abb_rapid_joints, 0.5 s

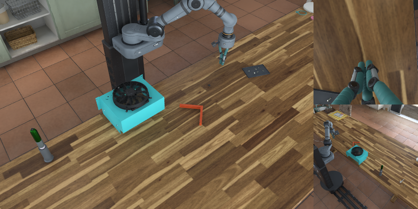R joints -35 -13 46 84 -19 61 -86, 481 397 39, 1 -5 -100, -87 -49 2, 5. Torso joints 662. Base. Camera 1433 -791 1205, -57 39 -72, 60 80 -4
MoveAbsJ [-34.9,-12.9,45.7,83.6,-18.9,61.4,-86.3], vmax, fine, tool0;
g_MoveTo 4.8;
Set_torso [661.6];
Set_base [0.0,0.0,0.0];

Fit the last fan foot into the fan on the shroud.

MoveAbsJ [-34.2,-9.1,43.7,83.1,-37.7,81.5,-77.3], vmax, fine, tool0;
g_MoveTo 2.2;
